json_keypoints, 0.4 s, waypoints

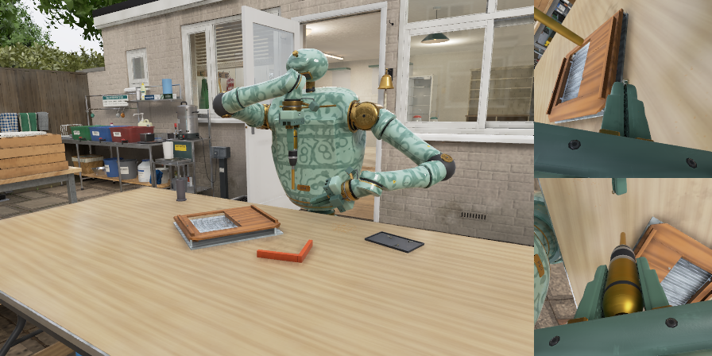R 377 83 1047, 0 0 -100, 98 17 -1, 30. L 374 166 862, -1 -92 -40, -47 35 -81, 2. Base. Camera 1456 730 1182, -80 -56 -19, -57 82 -2
{"right": {"points": [378.0, 82.9, 1167.3, 352.6, 78.1, 1047.5, 402.3, 86.9, 1047.2]}, "left": {"points": [375.1, 275.6, 910.3, 369.2, 169.4, 853.6, 379.4, 161.7, 871.2]}, "base": [0.0, 0.0, 0.000]}

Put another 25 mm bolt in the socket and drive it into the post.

{"right": {"points": [377.5, 82.9, 1168.1, 359.1, 79.0, 1048.1, 396.1, 85.8, 1048.1]}, "left": {"points": [377.3, 243.4, 898.4, 367.6, 128.9, 862.4, 384.6, 125.9, 873.0]}, "base": [-0.1, -0.3, 0.000]}
